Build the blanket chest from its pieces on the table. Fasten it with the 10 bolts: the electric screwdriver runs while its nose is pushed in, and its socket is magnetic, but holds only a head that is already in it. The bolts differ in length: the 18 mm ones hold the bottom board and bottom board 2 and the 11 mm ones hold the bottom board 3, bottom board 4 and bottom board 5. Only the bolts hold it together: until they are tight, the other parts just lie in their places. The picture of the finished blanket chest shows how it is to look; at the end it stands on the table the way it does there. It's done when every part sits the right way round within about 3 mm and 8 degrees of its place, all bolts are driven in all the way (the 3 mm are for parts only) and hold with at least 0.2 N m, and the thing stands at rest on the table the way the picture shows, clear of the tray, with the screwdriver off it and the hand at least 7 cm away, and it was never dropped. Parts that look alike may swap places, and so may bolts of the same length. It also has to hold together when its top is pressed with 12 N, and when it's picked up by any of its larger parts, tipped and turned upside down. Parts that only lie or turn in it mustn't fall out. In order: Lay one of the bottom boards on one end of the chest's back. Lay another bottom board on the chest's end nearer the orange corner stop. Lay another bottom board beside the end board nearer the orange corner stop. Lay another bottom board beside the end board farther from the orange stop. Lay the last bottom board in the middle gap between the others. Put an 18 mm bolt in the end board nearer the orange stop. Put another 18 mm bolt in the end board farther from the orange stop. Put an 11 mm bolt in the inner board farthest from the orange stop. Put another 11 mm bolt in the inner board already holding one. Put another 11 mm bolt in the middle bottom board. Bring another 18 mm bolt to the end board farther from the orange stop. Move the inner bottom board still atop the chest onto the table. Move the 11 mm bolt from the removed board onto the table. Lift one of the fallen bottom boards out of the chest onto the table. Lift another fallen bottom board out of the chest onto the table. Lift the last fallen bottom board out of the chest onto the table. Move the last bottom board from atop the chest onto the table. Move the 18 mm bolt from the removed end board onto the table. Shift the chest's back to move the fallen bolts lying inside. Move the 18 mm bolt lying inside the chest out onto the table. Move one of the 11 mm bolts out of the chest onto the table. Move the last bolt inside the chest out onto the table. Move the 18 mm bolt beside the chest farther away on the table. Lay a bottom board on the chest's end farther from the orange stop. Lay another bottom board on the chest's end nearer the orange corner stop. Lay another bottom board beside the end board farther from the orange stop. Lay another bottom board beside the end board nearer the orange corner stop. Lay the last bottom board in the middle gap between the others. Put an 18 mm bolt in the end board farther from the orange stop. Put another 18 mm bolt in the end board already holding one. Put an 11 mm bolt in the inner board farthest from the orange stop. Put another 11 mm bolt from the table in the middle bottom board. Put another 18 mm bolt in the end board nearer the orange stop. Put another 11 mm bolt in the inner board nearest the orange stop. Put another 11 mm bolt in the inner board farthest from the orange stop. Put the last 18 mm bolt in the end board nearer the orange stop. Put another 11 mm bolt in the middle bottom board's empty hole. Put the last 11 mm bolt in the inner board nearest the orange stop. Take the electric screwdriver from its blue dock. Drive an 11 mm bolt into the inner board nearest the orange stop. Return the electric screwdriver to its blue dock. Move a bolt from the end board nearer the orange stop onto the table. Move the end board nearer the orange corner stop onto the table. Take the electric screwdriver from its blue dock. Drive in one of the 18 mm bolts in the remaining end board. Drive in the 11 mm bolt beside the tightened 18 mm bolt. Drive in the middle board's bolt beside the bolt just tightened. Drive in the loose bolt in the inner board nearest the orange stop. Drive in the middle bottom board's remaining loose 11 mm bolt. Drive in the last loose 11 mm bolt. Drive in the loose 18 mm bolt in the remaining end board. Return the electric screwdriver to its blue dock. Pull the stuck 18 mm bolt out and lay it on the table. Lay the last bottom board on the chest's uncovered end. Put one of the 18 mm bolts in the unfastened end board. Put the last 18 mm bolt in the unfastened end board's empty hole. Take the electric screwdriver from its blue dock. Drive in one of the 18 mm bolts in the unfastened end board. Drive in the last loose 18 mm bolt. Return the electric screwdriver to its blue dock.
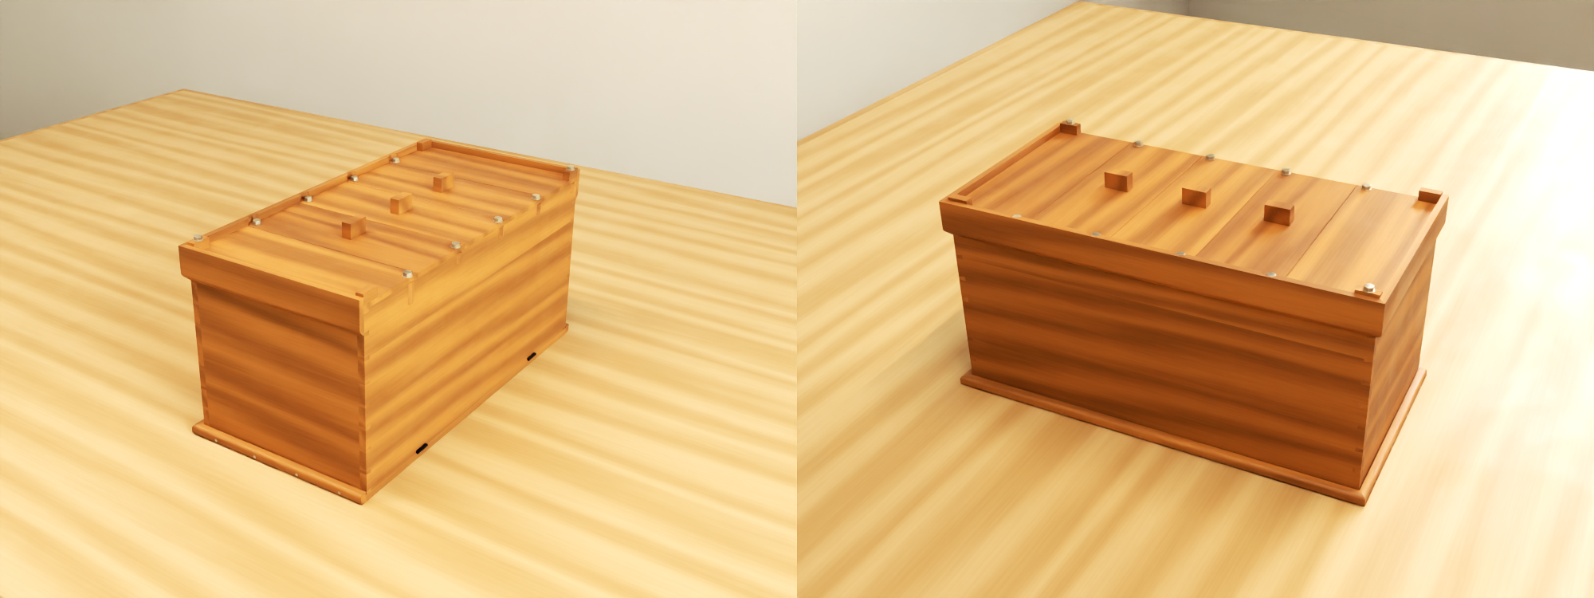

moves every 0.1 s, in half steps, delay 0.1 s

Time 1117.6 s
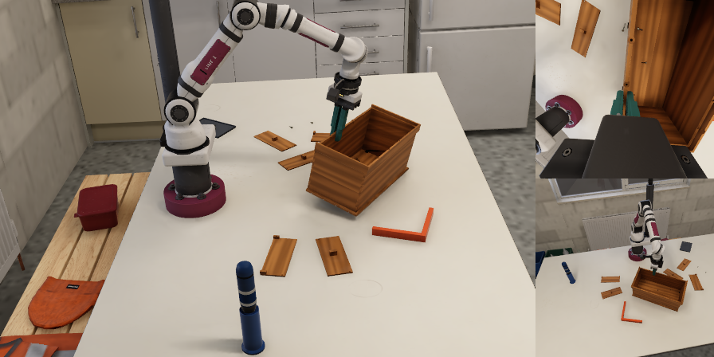C529 R530704657479598507580521444005

hold
R502498500500500496500
hold
hold
R502496500502500496500
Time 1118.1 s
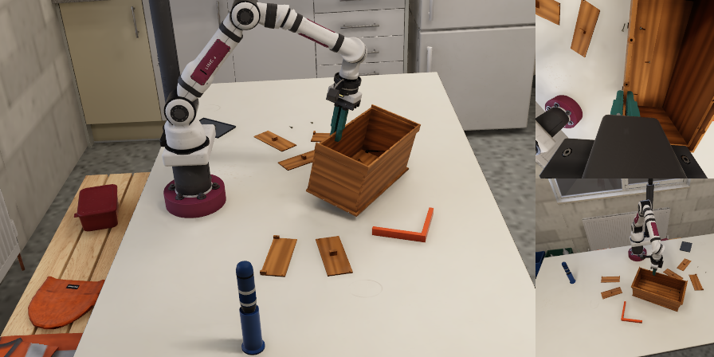C529 R530704657480598507580521444005

hold
hold
hold
hold
hold
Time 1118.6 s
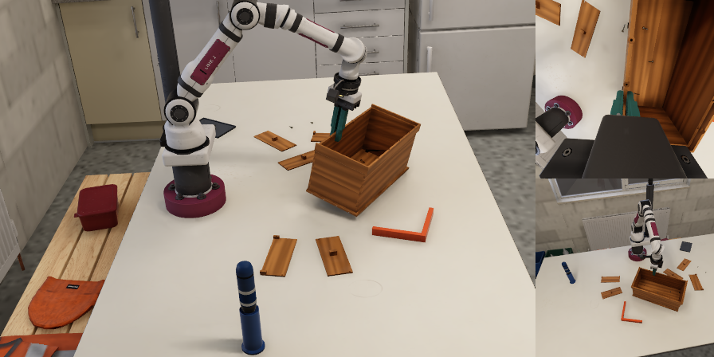C529 R530704657480598508580521444005

hold
hold
R500498500500500496500
R498502502498500492500
R492508504497500490500
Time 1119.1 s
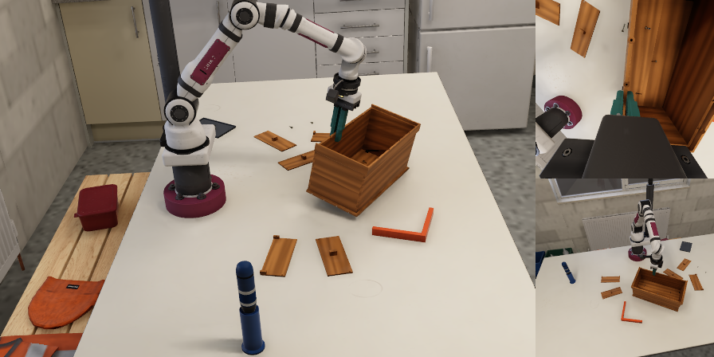C529 R530705657481598508580520444005

R488510507497500490500
R488510507497500490500
R488508507497500488500
R488510505497500488500
R488512505495500490500
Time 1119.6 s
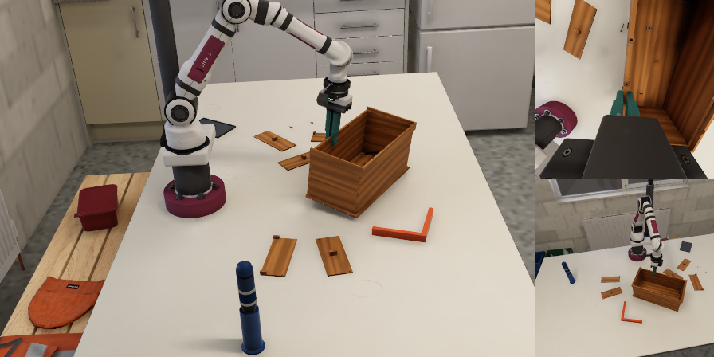C529 R527708658490599505581511443005

R488512505495500490500
R488510505497500490500
R490510505497500490500
R494508504
R498504504500500494500
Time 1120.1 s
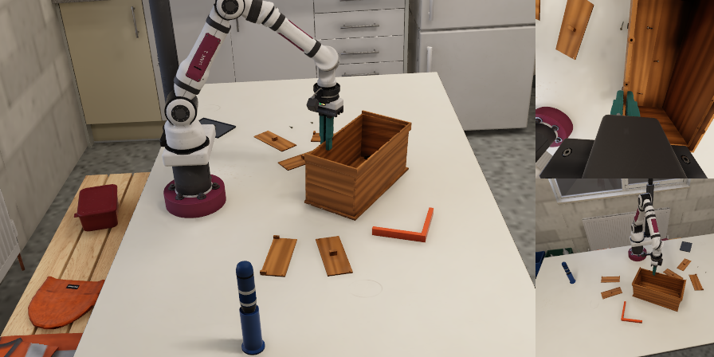C529 R524713660497600501581504442005

R498504502500500494500
R498502500498500494500
R498502500498500494500
R498502500
R498502500
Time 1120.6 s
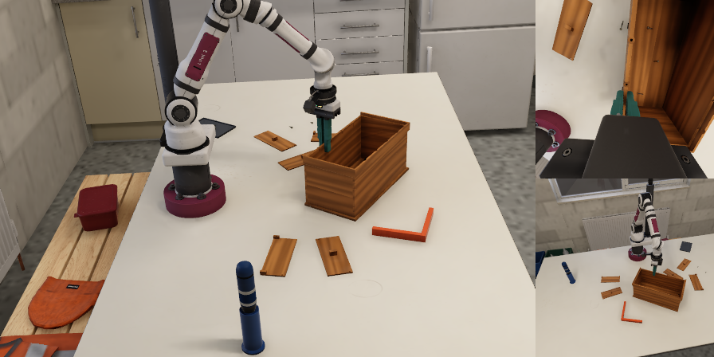C529 R523714660500600500582500442005

hold
R500500500500500498500
hold
hold
hold
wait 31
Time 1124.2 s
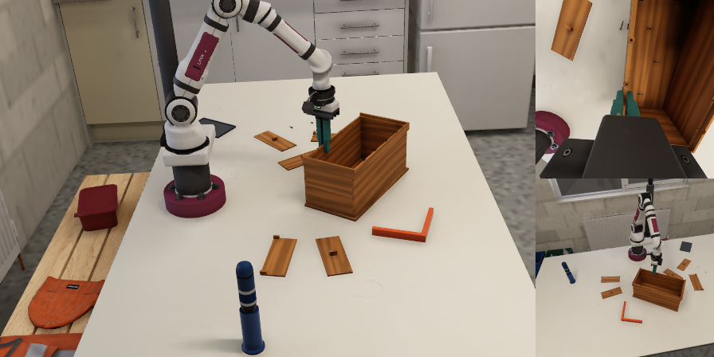C529 R523715660501600500582500442005

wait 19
R500502500498500500509
hold
R500502500500500500517
hold
hold
hold
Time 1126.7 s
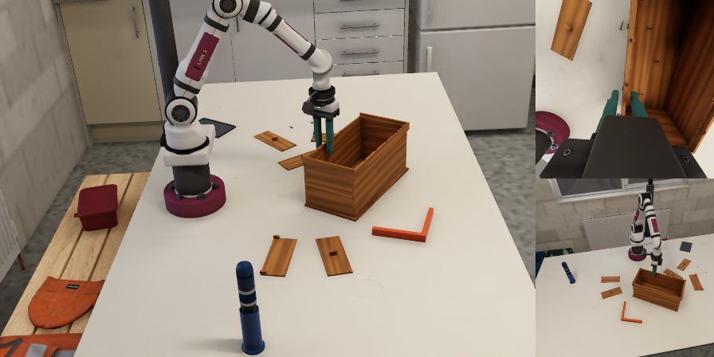C529 R523715660500600500582500442022

R500498500
R500494500
R500486500
R500476500
R500468500
R500462500
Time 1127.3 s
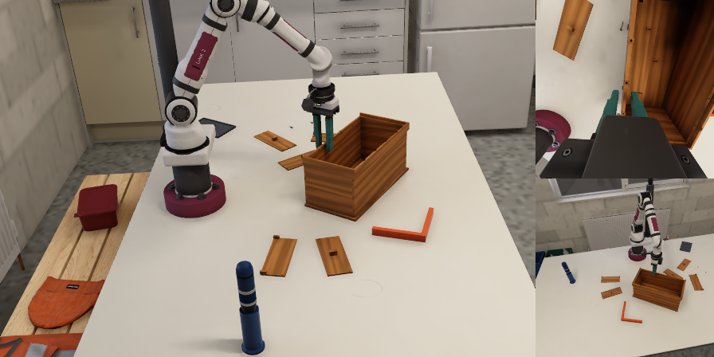C529 R523712660501600500582500442022

R502460498
R500464498
R500472500
R502482500
R502490500
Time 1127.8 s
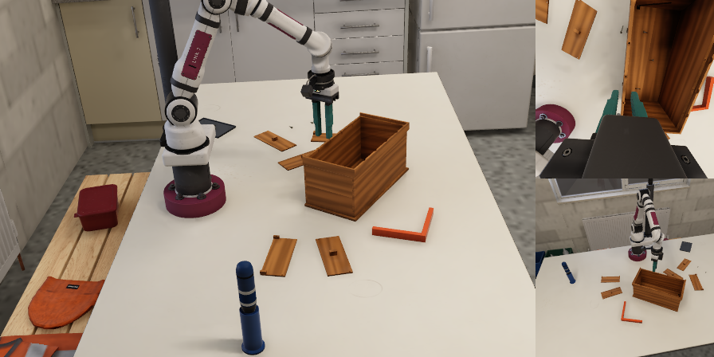C529 R523702660501600500582500442022

hold
hold
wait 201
R500500500500500500494
R500498500500504502500
R502498498500510502500
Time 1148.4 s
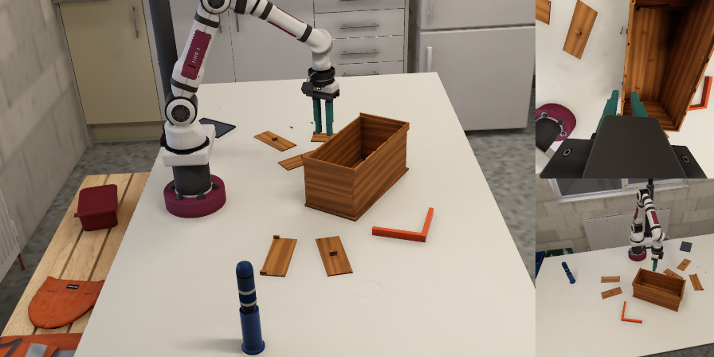C529 R523701660500600500581500442021

R502496494498524502500
R499494490498536504500
R499488486500548506500
R501484482498556508500
R501480480498560508500
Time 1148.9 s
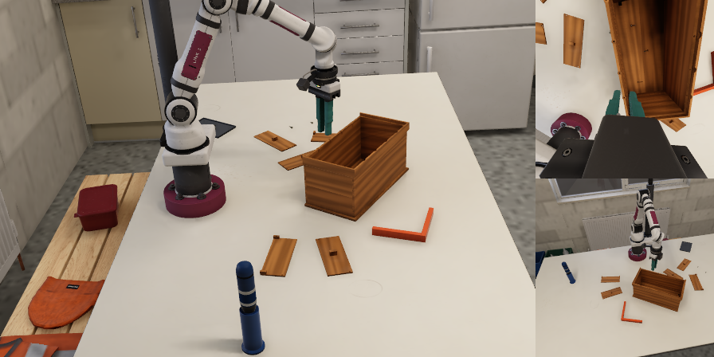C529 R523699658497600500561502420016

R501478478496560508500
R503478476496560508500
R503482474496560508500
R503488474494560508500
R503492474494560508500
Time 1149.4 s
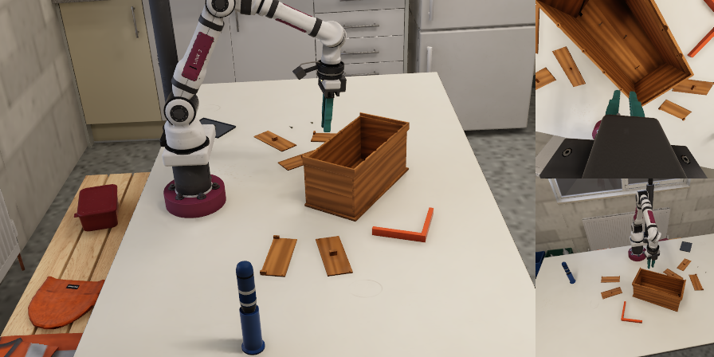C529 R524694651489599502504502400016

R503498476494560508500
R501506480492560508500
R501520482492554508500
R501530486492548506500
R501546490494536504500
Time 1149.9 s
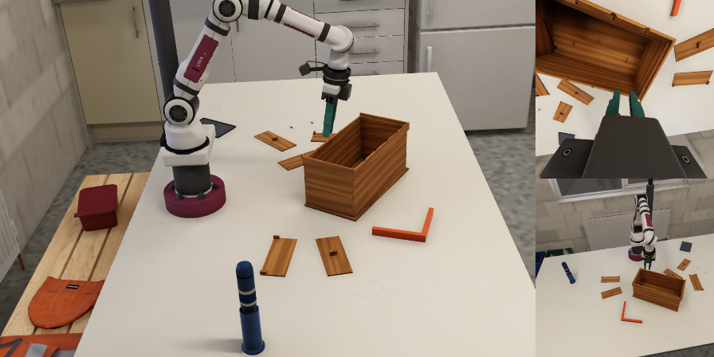C529 R524696647483598503459496409016

R500560494496522502500
R498566498498510500500
R498568500500504500500
R500570500
R500574498
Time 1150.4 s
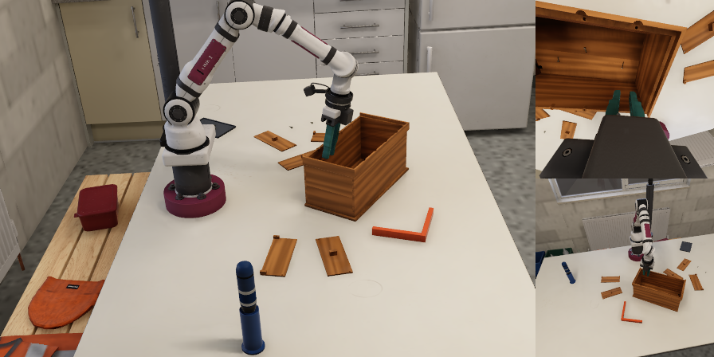C529 R524712646481598504446493416016

R500574498
R500574500
R500570502
R500562506
R502548504
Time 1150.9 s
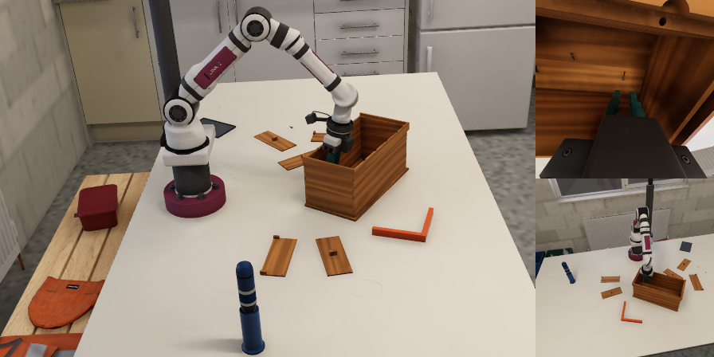C529 R524731646481598504446493416016

R502532502
R502516500
hold
hold
hold
hold
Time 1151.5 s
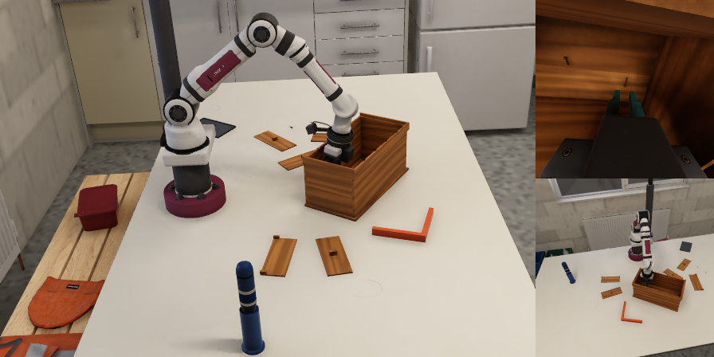C529 R524737646482598504446493416016

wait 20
R500502500500500500496
R498504500
R498508500
R500512500500500500506
R500514498
R498514498
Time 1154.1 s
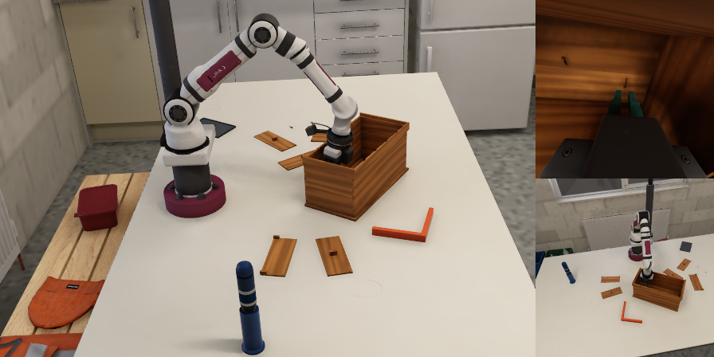C529 R524739646481598504446493416012

R498514498
R500512498
R500510498
R500506500
R500504500
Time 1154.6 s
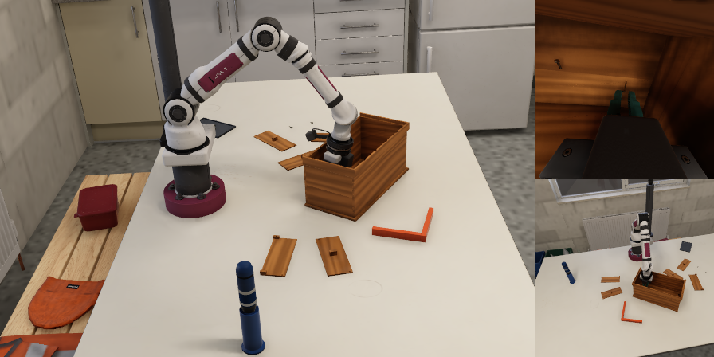C529 R524742646481598504446493416012

hold
hold
R500500500500500500488
hold
hold
hold
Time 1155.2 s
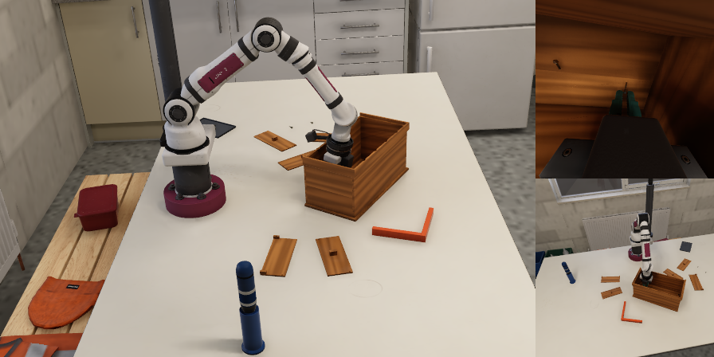C529 R524743646482598504446493416006

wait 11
R500498500
R502496502
R502486500
R502474500
R502460500
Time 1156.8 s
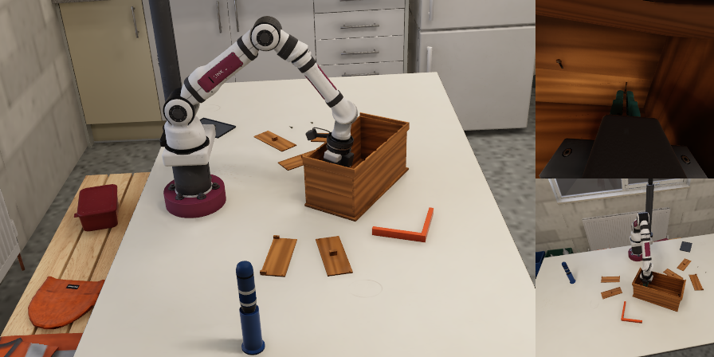C529 R524741646482598504446493416006

R504448504
R502436504
R500426502
R500422500
R498420498
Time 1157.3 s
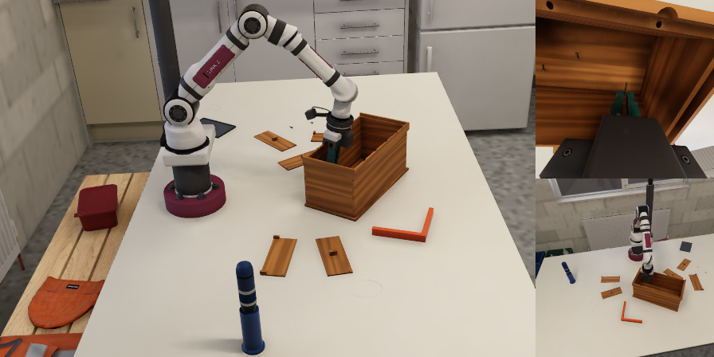C529 R524723646482598504446493416006

R498418498
R500418496
R502424496
R502432498
R502448500
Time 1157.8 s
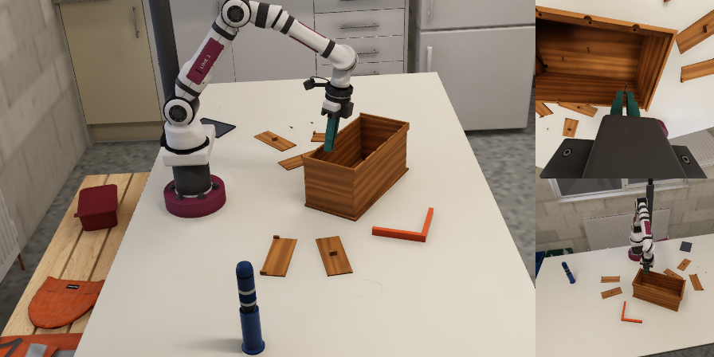C529 R524704646482598504446493416006

R500466500
R498482502
hold
R500498500
hold
